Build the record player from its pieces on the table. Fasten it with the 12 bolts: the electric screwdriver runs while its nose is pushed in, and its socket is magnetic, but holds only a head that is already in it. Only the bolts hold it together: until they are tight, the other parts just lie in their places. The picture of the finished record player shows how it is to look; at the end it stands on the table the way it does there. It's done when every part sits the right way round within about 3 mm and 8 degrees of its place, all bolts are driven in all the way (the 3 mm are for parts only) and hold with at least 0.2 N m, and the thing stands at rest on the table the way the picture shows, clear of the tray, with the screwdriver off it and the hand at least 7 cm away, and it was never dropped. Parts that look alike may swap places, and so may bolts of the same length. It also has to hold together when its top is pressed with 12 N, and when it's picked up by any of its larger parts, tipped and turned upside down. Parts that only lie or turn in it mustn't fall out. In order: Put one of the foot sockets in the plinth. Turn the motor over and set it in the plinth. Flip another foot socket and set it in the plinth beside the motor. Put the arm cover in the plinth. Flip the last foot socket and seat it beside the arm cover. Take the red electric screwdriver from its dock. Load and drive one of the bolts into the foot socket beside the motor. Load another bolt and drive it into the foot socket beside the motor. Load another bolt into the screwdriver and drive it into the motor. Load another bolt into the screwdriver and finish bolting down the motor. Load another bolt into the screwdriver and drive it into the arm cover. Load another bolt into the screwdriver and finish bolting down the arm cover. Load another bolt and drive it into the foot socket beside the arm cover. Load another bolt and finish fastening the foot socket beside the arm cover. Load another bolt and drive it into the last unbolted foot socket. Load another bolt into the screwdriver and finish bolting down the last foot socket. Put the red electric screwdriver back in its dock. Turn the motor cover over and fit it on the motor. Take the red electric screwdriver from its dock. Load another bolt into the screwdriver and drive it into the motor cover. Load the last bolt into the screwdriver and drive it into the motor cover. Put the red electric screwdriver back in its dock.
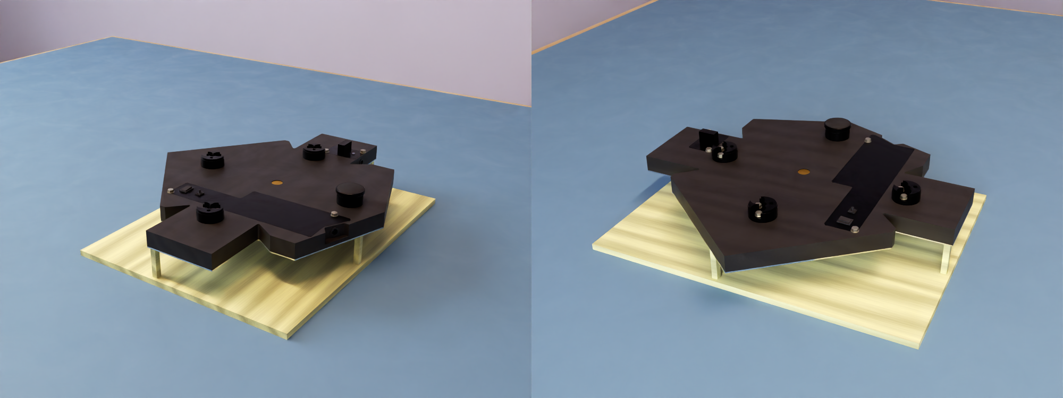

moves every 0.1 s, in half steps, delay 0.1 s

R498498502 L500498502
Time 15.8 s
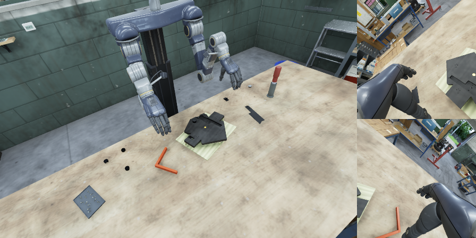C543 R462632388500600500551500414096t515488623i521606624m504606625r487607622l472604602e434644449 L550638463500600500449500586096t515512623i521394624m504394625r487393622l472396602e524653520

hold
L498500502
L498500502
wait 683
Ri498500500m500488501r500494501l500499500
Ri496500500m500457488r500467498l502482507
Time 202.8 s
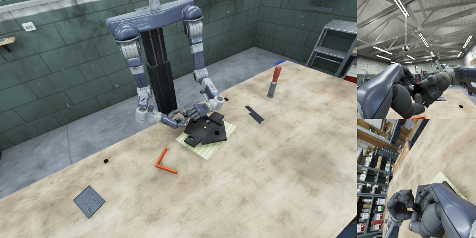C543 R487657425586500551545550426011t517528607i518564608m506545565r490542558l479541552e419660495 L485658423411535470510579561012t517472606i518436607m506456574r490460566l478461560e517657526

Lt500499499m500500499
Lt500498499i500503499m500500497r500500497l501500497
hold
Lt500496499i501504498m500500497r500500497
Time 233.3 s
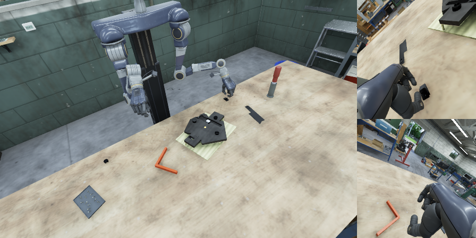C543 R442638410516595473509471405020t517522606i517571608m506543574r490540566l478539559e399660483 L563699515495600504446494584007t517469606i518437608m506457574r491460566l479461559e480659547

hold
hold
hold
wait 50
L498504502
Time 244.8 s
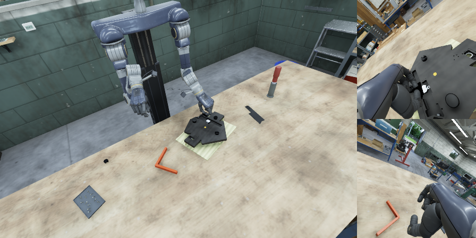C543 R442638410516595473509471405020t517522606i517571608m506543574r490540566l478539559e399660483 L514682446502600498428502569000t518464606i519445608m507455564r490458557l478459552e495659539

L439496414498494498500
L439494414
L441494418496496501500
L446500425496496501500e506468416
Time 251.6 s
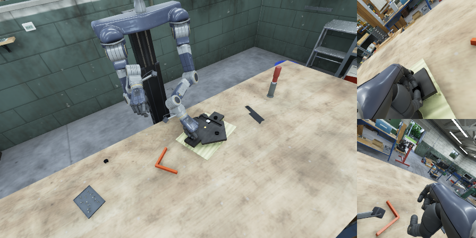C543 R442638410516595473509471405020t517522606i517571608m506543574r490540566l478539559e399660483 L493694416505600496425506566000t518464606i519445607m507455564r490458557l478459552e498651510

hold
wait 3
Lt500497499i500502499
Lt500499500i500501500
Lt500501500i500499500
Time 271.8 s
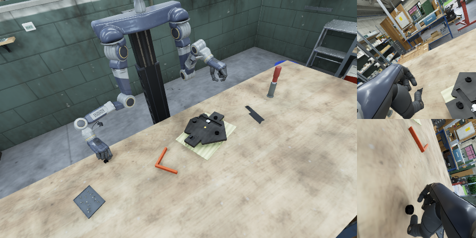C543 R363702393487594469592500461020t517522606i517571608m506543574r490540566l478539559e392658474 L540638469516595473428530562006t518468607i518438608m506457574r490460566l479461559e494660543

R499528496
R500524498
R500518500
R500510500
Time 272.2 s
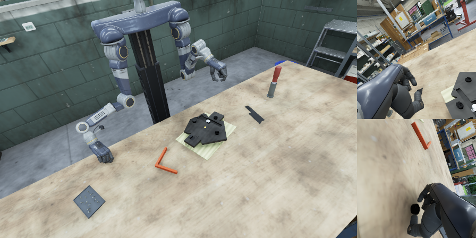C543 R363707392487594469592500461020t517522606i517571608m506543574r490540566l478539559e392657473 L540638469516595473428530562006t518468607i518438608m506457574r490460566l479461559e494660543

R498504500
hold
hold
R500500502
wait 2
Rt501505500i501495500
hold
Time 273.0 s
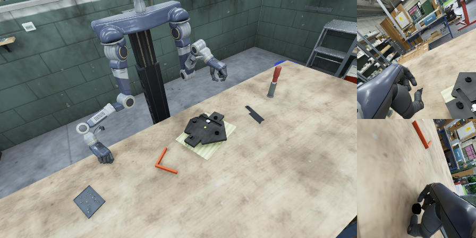C543 R363708392487594469592500461019t517523606i517571608m506543574r490540566l478539559e392657473 L540638469516595473428530562006t518468607i518438608m506457574r490460566l479461559e494660543

hold
Rt500502500i500495500
Ri500495500
Rt500502500
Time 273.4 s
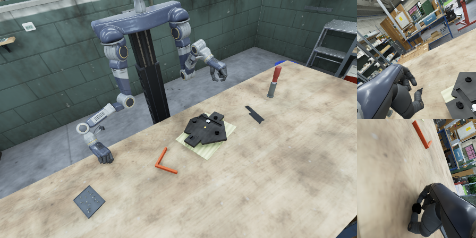C543 R363708392487594469592500461012t517527607i517565608m506543574r490540566l478539559e392657473 L540638469516595473428530562006t518468607i518438608m506457574r490460566l479461559e494660543

Rt500499499i500499499
Rt500502499i500498499m500500497r500501498l501501498
Rr500500497
Rt500504499i500497499m500500497l501501497
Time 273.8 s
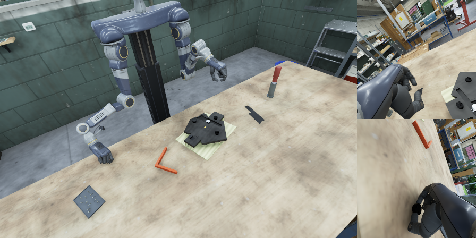C543 R363708392486594469592500461011t517528606i518564607m506544572r490541564l479539558e392657473 L540638469516595473428530562006t518468607i518438608m506457574r490460566l479461559e494660543

Ri500496499m500500497r500500497
Rt500503499m500500497r500500497l500500498
Ri501495499m500500497l500500498
Rm500500497r500500497l500500498
Rm500500497l500501498
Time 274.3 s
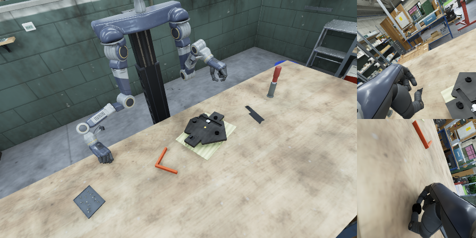C543 R363708392486594469592500461011t518528606i518564607m506544568r490540561l479540555e392657473 L540638470516595473428530562006t518468607i518438608m506457574r490460566l479461559e494660543

Rm500500497
Rm500501498r499501498l500501499
Rl500501499
hold
Rr500502499
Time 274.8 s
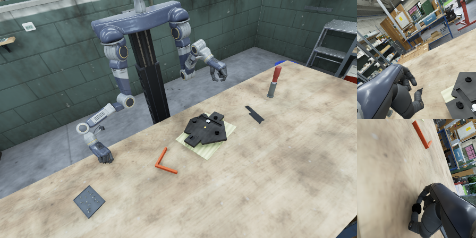C543 R363708392487594469592500461011t518528607i518564608m506545565r490543557l479542552e392657473 L540638470516595473428530562006t518468607i518438608m506457574r490460566l479461559e494660543

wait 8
Lt500501500i500499500
R500496502 L496500501498500502500t499509500i499491500
R500490502 L492502497499500506500
R502476502 L482502490500500512500t499508501
R505458503 L471504482501500518500t499503500
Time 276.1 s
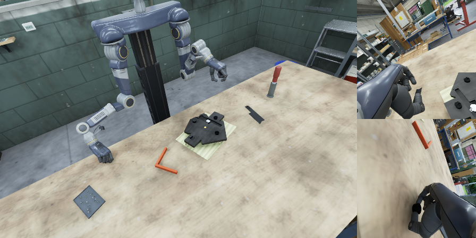C543 R363706392486594469592500461011t518528607i518564608m506545565r490543557l479542552e392657473 L539639469513595473426528562017t517476607i517430608m506457574r490460566l479461559e495659541

R511442504501500496500 L462506475500500524500
R519430505503500492500 L457510470498500531500
R532430511508502483500 L455512468499500533500
R547440517512504474500 L453514471501502532500
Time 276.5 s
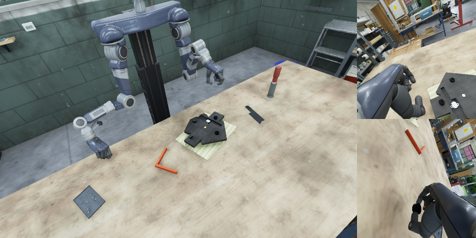C543 R367693393491595470592497460011t518528607i518564608m506545565r490543557l479542552e392657473 L529641462494596472422513562020t516477607i517429608m506457574r490460566l479461559e500658536

R563452519517506465500 L451512471501502532500
R578462519520506459500 L449512471499500533500
R584468524520506455500t501503499 L451512469499500533500
R588470532520506455500 L453510469499500533500
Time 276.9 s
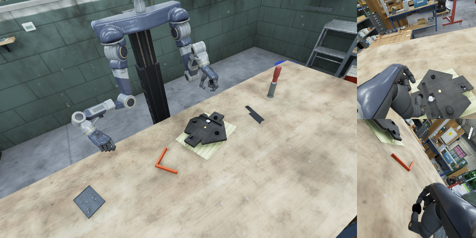C543 R383684397516597483586478455011t518528607i518564608m506545565r490543557l479542552e394658473 L518644455471592472422494562020t516477607i517429608m506457574r490460566l479461559e502657531

R590472535522506454500 L453510471499502533500
R592472533522506454500 L453512471499502533500e509498491
R591472529522504456500 L455512468499500535500
R587474526522506456500 L453514467499500535500
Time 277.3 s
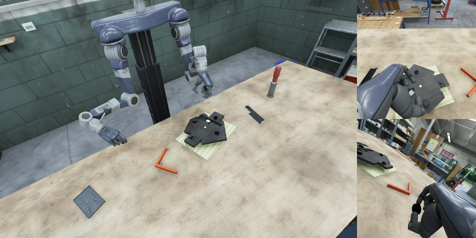C543 R404677405548588497573459446011t518528607i518564608m506545565r490543557l479542552e398659481 L506646448449581472426475563020t516477607i517429608m506457574r490460566l479461559e503657529

R584474524520506455500 L450516465499500535500
R587474526520506455500 L451516467499500536500
R589476527522506454500 L453514469499500536500
R589476529522506454500 L455514468499500536500
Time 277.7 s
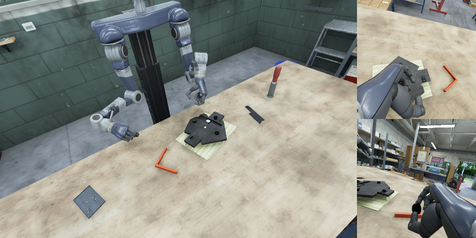C543 R424671410574567507555447435011t518528607i518564608m506545565r490543557l479542552e401660492 L495649439429564472436456563020t516477607i517429608m506457574r490460566l479461559e502657528

R590476531520508455500 L455516466497500537500
R591476531520508457500 L454518464497500535500
R593476529520506457500t499503498 L453516467499500533500
R595474526520506455500 L453514471500500528500
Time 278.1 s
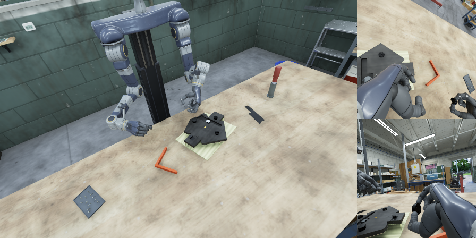C543 R445664417592537512533444424011t518528607i518564608m506545565r490543557l479542552e400658505 L484652431414542472450441563020t516477607i517429608m506457574r490460566l479461559e500657527

R589476525520508459500e493490537 L458512478499500520500
R577478527517506465500 L463510485498500512500
R556484524512504472500 L473506492499500506500
R537490517509504480500 L481502495
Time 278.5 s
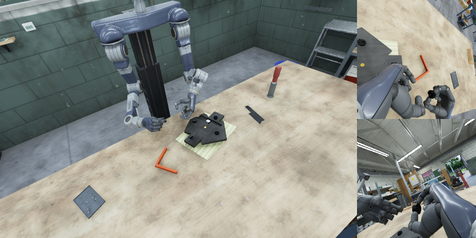C543 R464658422599507512514448415011t518529607i518564608m506545565r490543557l479542552e398657512 L475655426409530472459435564020t516477607i517429608m506457574r490460566l479461559e499657527

R520494509504502489500 L490500498
Rt500502499
R500498502
hold
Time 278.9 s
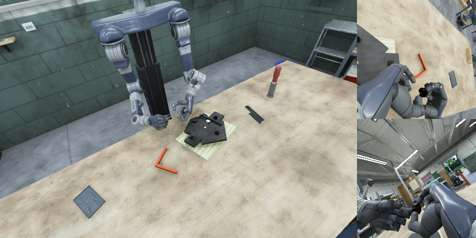C543 R468657423599500510509450414011t518528607i518564608m506545565r490543557l479542552e398656512 L473655426409530472460434564020t516477607i517429608m506457574r490460566l479461559e499657527

hold
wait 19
L494500501
L488504500502498500500
L480508499504496499500
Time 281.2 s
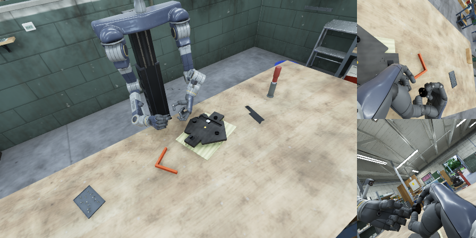C543 R468657423599500510509450414011t518528607i518564608m506545565r490543557l479542552e398656512 L472655425409530472459434563020t516477607i517429608m506457574r490460566l479461559e498657527

L473510496504496499500
L471508494504498497500
L475508494
L481506497
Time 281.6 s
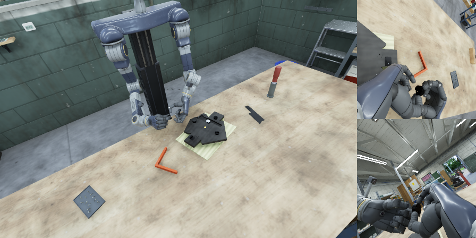C543 R468657423599500510509450414011t518528607i518564608m506545565r490543557l479542552e398656512 L466657424410532471457433561020t516477607i517429608m506457574r490460566l479461559e498657526

L490502499
L494500501
hold
hold
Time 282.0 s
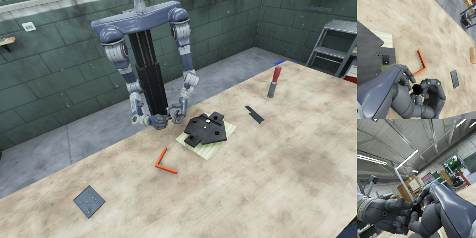C543 R468657423599500510509450414011t518528607i518564608m506545565r490543557l479542552e398656512 L465658423410532471457433561020t516477607i517429608m506457574r490460566l479461559e497657526

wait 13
Lt501495500i500505500
Ri500495497
Li500505500
Li501505500
Ri501495498 Lt500499500i500505500
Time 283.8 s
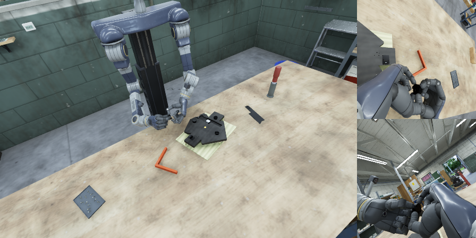C543 R468657423599500510509450414011t518528607i518564608m506545565r490543557l479542552e398656512 L465658423410532471457433561013t517473607i517434608m506457574r490460566l479461559e497657526

Li500503500
Lt500500499i500502499
Lt500498498i501503498m501500497r500500497l500500498
hold
Lt501496499i501505498m500500497r500500497l501500497
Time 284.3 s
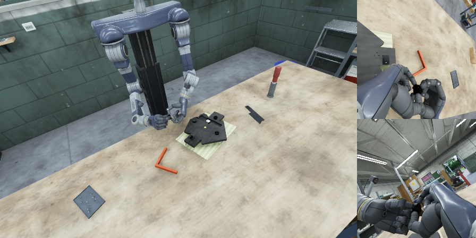C543 R468657424599500510509450414011t518528607i518564608m506545565r490543557l479542552e398656512 L465658423410532471457433561011t517472606i518436608m506457572r490460565l479461558e497657526

Lm500500497r500500497
Lt500497499m500500497l501499498
Lm500500497r500500497l500500498
Lm500500497r500500497l500500498
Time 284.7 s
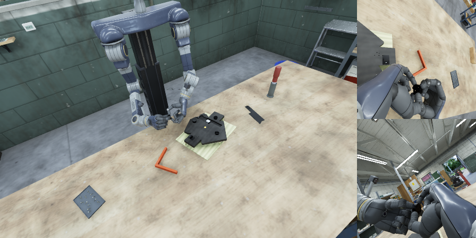C543 R468657423599500510509450414011t518528607i518564608m506545565r490543557l479542552e398656512 L465658424410532471457433561010t518472606i518436608m506457568r490460561l479460555e497657526

Lm500500497r500499497l500500498
Lm500499498l500499498
Lm500499498
Lr500499499l500499499
Lr500498499
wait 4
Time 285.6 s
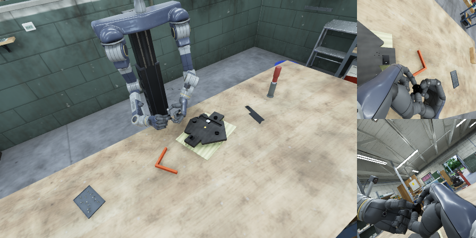C543 R468657423599500510509450414011t518528607i518564608m506545565r490543557l479542552e398656512 L465658424410532471457433561011t517471606i518436608m506456564r490458557l478459552e497657526

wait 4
Rt500501499i501497499
Rt500501500i500499500
Rt500498500i500501500
Rt499497500i499503500
Rt499495501i499504500
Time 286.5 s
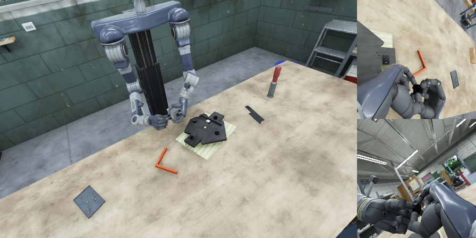C543 R468657423599500510509450414013t518527607i518565608m506545565r490543557l479542552e398656512 L465658424410532471457433561011t517471606i518436608m506456564r490458557l478459552e497657526

Rt499494501i499506500m500500502r500499502l500499501
Rt499496500m500499505
Rm500500506r500497504l501497503
Rt500500499m500500506r500497504l501498503
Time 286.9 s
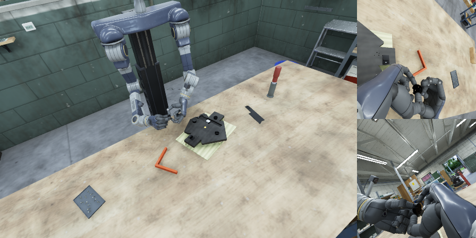C543 R468657424599500510509450414021t517522607i517571608m506544569r490541559l478540554e398656512 L465658423410532471457433561011t517471607i518436608m506456564r490458557l478459552e497657526

Rm500500505r500498504l501498503
Rl500501504
Rr500500502l500501503
Rr500500502l500501503
